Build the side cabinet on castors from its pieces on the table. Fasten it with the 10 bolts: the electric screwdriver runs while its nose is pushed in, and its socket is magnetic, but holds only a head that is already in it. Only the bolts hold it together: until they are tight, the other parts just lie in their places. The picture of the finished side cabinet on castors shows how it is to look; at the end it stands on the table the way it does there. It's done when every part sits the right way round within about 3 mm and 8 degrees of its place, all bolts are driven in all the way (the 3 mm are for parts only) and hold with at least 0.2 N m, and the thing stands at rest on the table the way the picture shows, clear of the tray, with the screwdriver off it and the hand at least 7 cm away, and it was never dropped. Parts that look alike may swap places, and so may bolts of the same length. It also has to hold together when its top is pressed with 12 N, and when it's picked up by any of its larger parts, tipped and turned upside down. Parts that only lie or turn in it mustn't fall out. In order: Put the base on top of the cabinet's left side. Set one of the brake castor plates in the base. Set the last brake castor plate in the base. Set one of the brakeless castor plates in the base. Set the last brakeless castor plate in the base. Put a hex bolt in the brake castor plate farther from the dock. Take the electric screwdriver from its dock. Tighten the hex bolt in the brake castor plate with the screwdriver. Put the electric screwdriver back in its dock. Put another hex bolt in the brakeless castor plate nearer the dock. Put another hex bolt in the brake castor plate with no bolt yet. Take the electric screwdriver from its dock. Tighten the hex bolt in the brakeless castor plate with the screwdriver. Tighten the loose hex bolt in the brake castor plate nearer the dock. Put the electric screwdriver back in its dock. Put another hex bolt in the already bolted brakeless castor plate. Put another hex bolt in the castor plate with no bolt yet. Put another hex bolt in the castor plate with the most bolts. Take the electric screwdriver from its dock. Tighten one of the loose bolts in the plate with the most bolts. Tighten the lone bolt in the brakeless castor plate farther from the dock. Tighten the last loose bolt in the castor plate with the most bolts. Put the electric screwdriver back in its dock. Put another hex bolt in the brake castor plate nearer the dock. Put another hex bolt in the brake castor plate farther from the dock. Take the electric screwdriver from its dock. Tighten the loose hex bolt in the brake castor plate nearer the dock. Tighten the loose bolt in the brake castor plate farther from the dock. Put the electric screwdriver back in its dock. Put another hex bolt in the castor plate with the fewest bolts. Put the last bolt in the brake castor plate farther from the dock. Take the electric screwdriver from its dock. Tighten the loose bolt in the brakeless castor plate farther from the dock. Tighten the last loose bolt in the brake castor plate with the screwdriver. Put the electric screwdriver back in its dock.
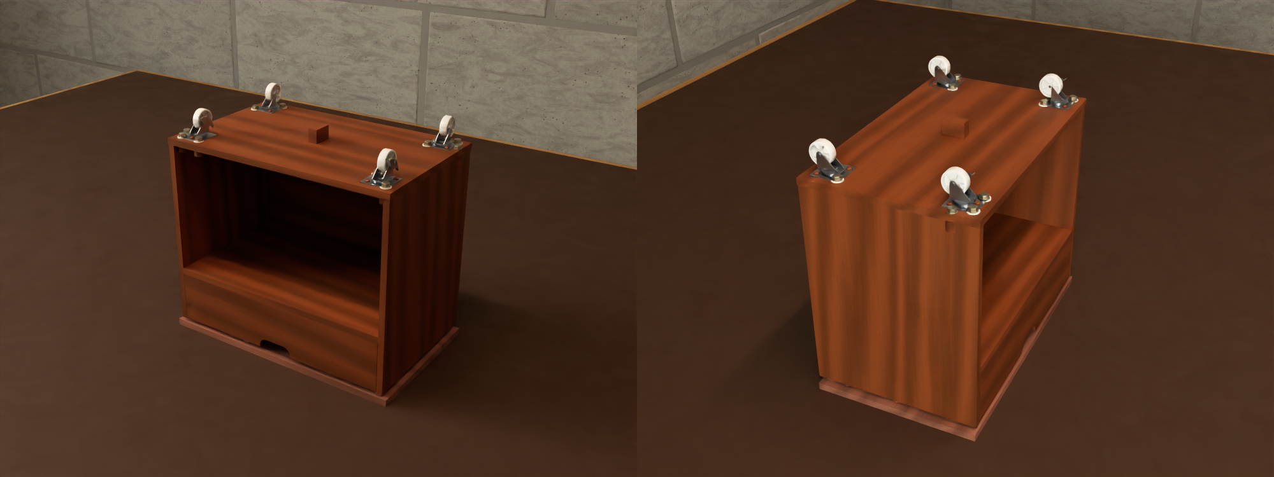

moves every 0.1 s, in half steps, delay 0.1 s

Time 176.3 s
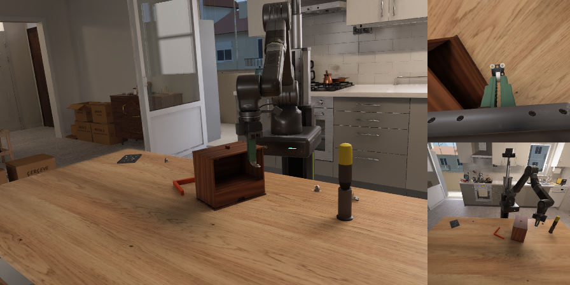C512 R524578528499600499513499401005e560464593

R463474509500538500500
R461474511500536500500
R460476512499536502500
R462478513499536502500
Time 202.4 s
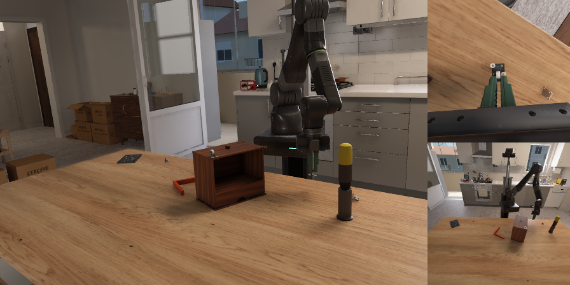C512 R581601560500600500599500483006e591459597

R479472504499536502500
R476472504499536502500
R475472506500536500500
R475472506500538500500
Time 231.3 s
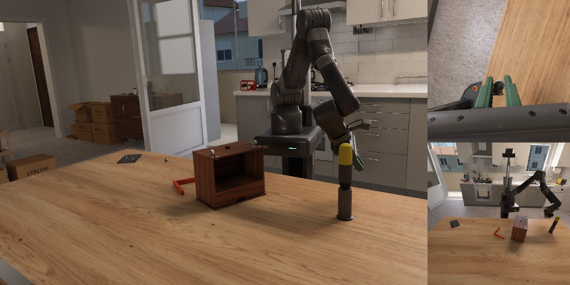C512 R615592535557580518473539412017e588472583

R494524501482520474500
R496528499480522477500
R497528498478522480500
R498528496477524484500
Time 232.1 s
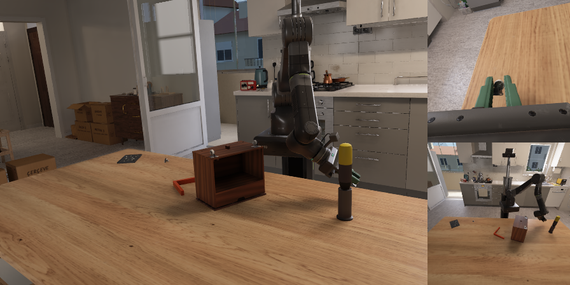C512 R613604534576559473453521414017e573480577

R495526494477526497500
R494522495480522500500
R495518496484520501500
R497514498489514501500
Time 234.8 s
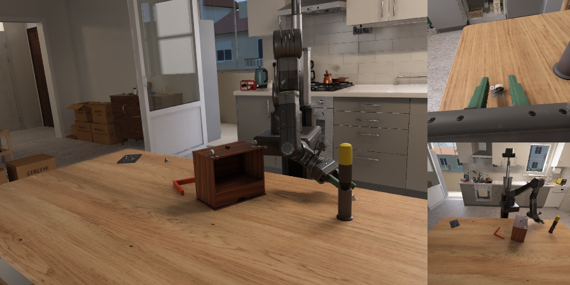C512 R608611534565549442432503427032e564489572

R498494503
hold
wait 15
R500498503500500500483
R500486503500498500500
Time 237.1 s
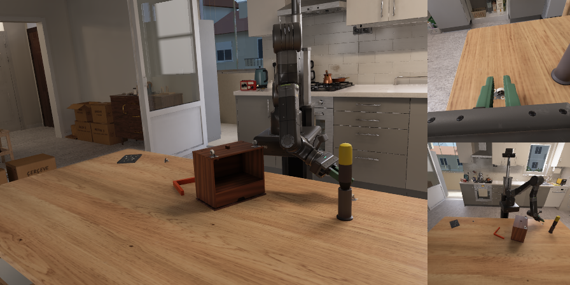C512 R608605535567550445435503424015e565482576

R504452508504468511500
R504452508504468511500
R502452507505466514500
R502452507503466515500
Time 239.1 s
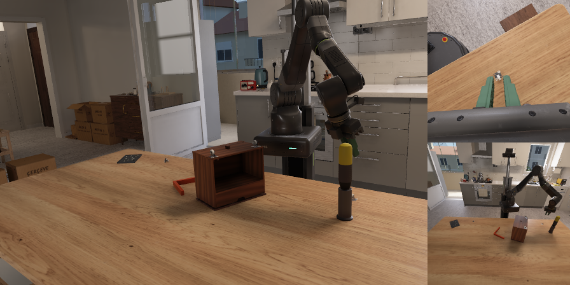C512 R609583534535593514544498410015e592463592

R494552498487476520500
R494552498487476520500
R494552498486476522500
R494548498485476519500
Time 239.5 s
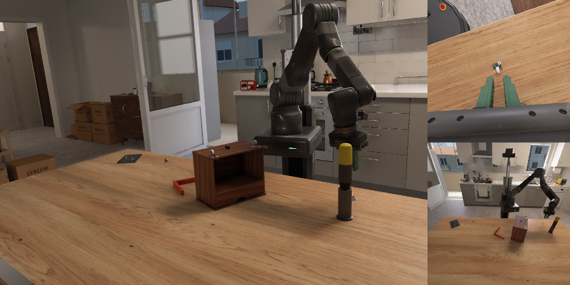C512 R607595534517598511561498421015e598468589

R494544498487478517500
R496538499486484515500
R497530500489486511500
R496524502494490508500
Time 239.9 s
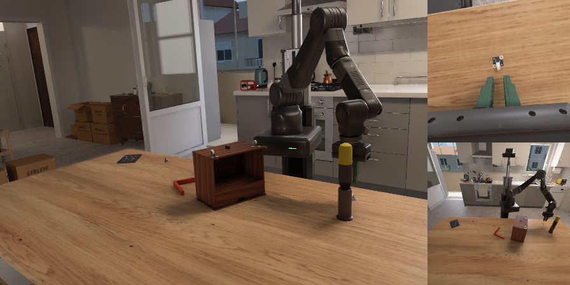C512 R607605533503600502573500431015e604472586

R497522500
R499516502
hold
hold
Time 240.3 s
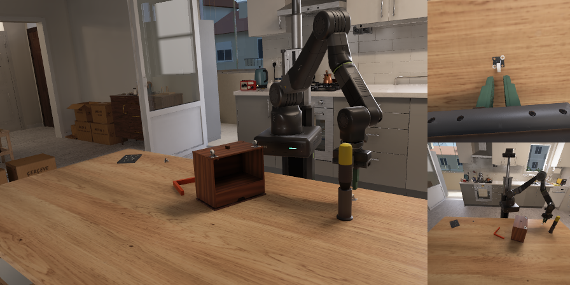C512 R606610533499600500576501435015e606475584

hold
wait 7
R500502503
R504512508
R506520512
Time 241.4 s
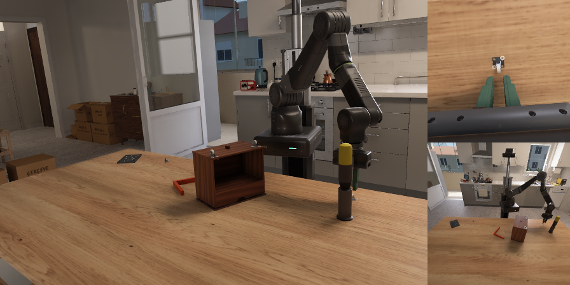C512 R606611533499600500576500435015e606475584

R505522509
R502518504
R500512503
R500506503
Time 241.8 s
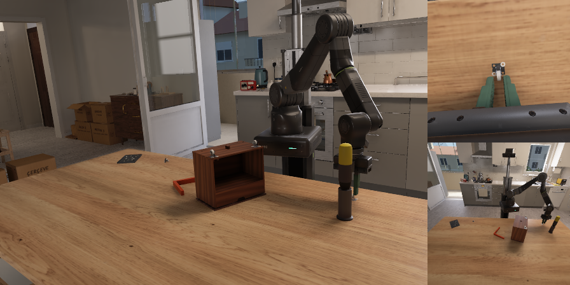C512 R607615534499600500576501435015e608478583

R500502503
R499502502
hold
hold
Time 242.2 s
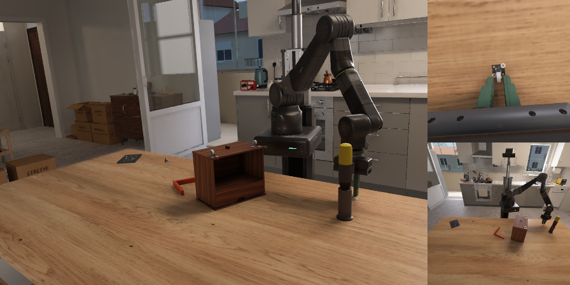C512 R607617534499600500576501435015e608479582

R500498503498500499496
hold
R499498502
hold
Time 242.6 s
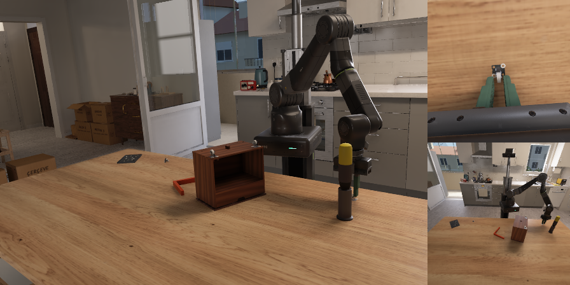C512 R607617534500600499576500435013e608479582

R499498502500500500497
hold
R500498503500500500497
hold
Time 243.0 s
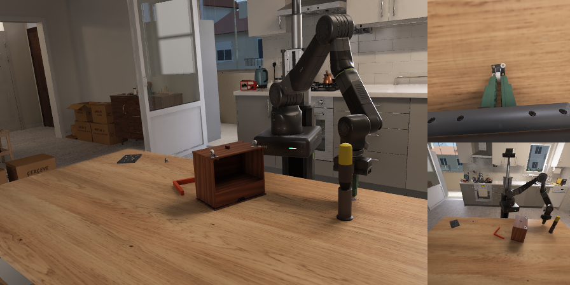C512 R607617534500600500576500435006e608479582

hold
R499498502500500500505
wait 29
R498494503
R496476505500502500500
R492456507500508500500
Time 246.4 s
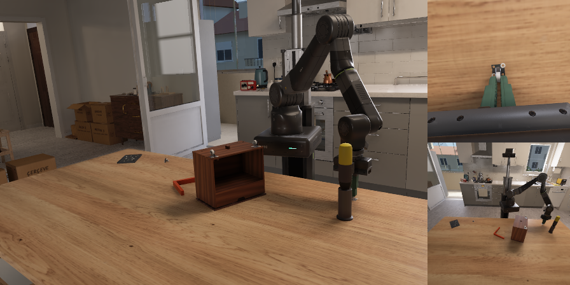C512 R607616534500600500576500435005e608479582

R483440512500520500500
R471434518500530500500
R460432525500534500500
R454436530500536500500
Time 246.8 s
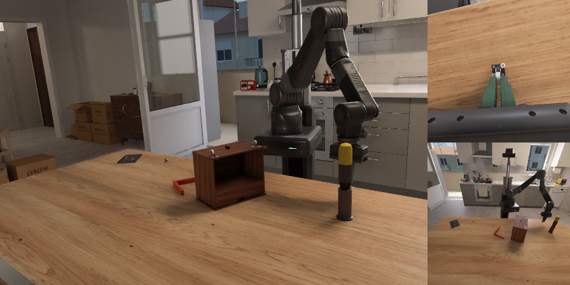C512 R604605536500600500566500425005e604470588

R449440534502538501500
R445446536502538501500
R441450537502536501500
R439452539500536500500
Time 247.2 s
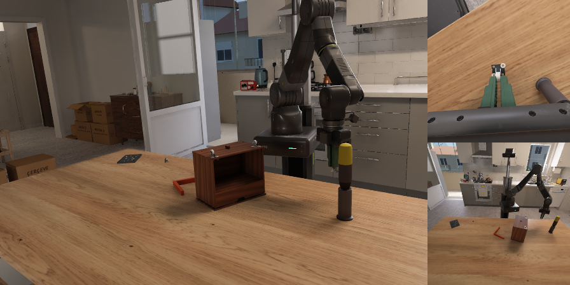C512 R593592543500600500542500409005e596459598

R439454539500536500500
R437458539502536501500
R435460541502536501500
R435460541502536501500
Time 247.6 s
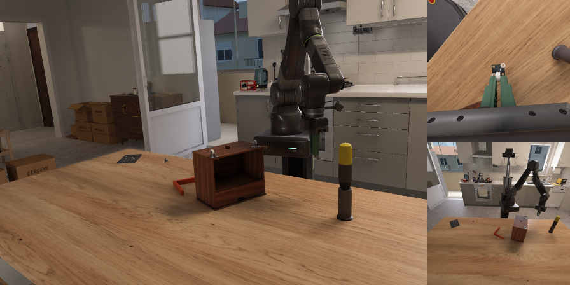C512 R579582551500600501515501401005e587451607

R434462543502536501500
R433466544500536503500
R433468544499538502500
R433468541500538500500
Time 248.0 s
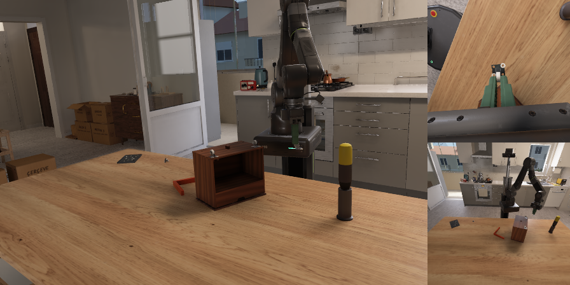C512 R565574560500600501488501401005e580445617

R433470541502536501500
R434472543502536501500
R433474544502536501500
R430474544502536501500
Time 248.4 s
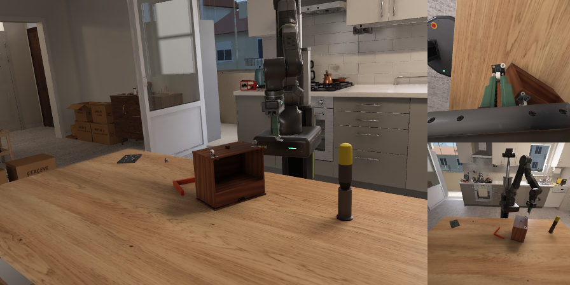C512 R550567568501600501460501408005e574442626

R431476543502536501500
R431478543502536501500
R428482543502536501500
R431488543502536501500
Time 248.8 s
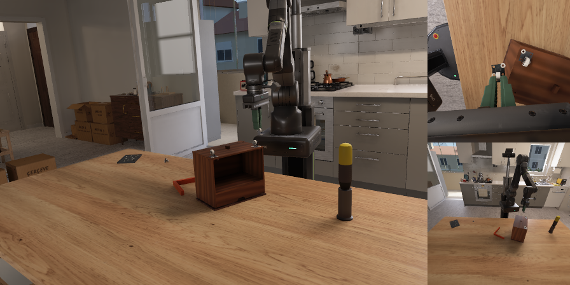C512 R535562578501600502436502423005e569440633

R437496539500534503500
R445504536500530503500
R460516525500524500500
R476526514500516500500
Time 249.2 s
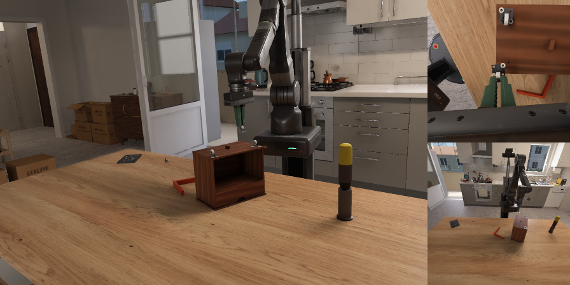C512 R520561586501600502419502442005e564440636

R489526507
R499520502
R502510501
R502502501
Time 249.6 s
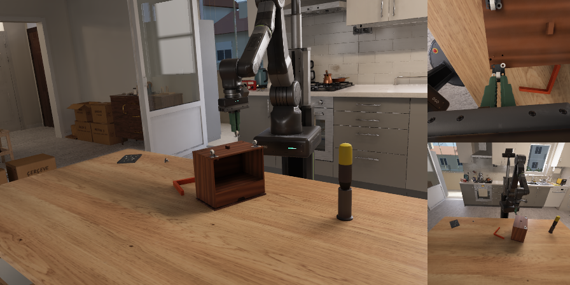C512 R517566588501600502415502448005e561441632

hold
hold
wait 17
R504502495
R509506489
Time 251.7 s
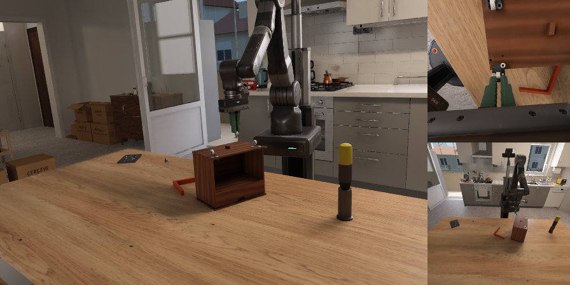C512 R517567588501600502415502448005e561441632

R510510487
R507512491
R504510495
R501506498
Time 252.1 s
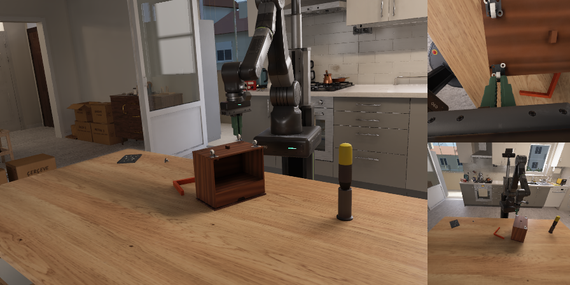C512 R518569585501600502415502448005e560442630

hold
R502502501
hold
hold
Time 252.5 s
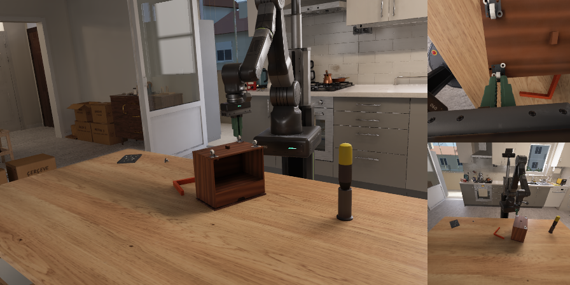C512 R519570585501600502415502448005e560443629

R500500503
R502500501
R502500501
hold
R500500503
R499500502
hold
R501500498
